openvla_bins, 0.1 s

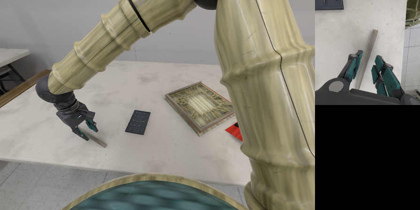R -308 116 516, 0 71 70, -49 61 -62, 36. Base. Head 6 44. Camera 1264, 0 -71 -70

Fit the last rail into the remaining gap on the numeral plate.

128 129 129 128 128 128 82 128 128 128 128 128
